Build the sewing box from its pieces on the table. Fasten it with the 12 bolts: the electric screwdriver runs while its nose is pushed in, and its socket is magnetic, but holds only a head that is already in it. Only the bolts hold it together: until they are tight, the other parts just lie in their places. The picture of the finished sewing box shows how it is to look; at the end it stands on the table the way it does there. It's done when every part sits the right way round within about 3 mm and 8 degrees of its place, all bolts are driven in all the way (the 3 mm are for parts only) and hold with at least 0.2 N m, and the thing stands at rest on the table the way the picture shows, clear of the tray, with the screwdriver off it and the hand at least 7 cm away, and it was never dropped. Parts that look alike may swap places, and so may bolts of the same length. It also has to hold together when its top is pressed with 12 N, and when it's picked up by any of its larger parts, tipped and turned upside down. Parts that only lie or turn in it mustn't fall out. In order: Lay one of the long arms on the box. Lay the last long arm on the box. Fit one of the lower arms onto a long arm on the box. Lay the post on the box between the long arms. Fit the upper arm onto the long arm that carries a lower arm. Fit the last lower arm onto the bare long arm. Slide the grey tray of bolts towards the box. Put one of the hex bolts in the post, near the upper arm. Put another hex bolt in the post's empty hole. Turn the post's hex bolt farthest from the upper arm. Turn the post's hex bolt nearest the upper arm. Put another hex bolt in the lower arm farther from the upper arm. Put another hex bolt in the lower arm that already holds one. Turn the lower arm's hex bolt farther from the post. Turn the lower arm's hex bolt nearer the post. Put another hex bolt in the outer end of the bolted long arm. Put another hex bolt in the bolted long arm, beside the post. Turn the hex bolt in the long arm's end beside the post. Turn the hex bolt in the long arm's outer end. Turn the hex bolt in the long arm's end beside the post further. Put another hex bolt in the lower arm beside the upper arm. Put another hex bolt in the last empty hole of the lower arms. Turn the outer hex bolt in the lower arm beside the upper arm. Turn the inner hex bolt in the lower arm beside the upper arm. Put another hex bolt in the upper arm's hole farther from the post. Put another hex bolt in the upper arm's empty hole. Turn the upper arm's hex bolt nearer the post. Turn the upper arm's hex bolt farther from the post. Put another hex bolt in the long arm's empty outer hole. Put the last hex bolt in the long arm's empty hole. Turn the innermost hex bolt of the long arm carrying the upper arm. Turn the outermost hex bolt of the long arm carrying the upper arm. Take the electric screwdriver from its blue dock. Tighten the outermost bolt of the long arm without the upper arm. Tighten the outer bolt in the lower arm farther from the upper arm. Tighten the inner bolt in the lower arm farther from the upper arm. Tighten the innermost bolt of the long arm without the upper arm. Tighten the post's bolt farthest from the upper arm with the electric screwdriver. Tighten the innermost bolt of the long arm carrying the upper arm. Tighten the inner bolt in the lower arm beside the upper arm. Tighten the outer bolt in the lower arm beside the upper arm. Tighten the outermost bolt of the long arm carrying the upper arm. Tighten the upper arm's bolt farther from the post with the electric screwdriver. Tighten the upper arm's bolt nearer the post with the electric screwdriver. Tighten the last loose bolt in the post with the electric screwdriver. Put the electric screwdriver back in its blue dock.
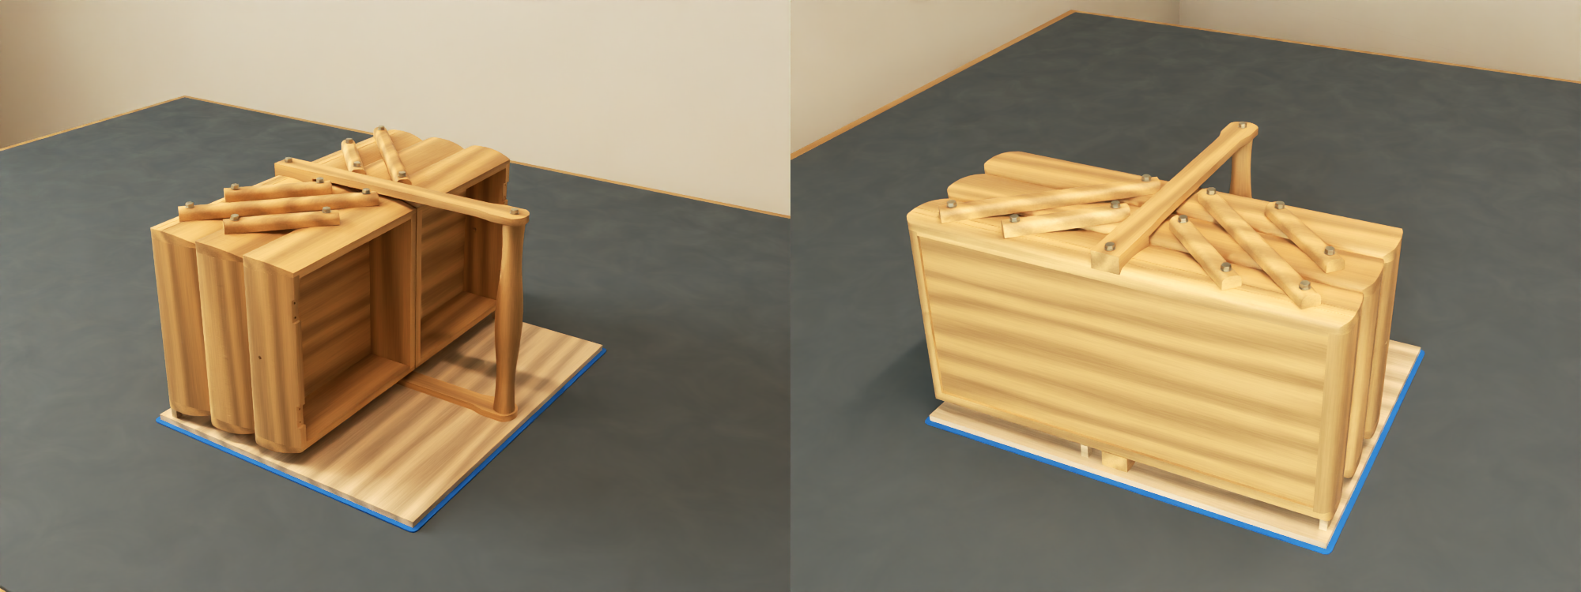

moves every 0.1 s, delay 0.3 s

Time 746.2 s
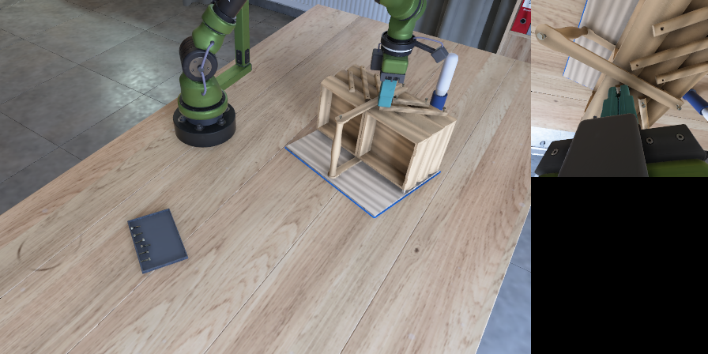C544 R568647466500600500528500596006e504575507

hold
R500500500500497499500
R500499500500481499500
R500498500500461500500
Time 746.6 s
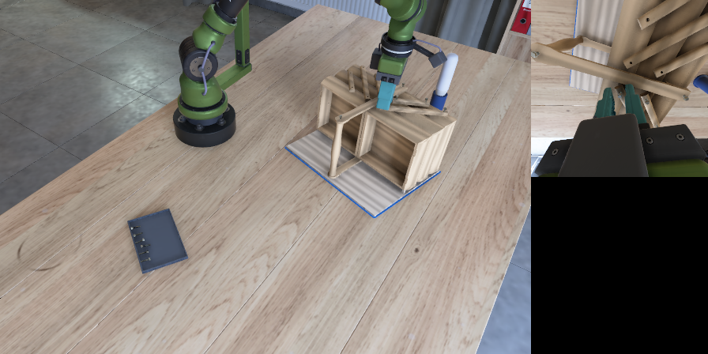C544 R568647466500600500539500592020e504576508

R500499500500450501500
R501500500500448500500
R501499500500449500500
R500500500500449500500
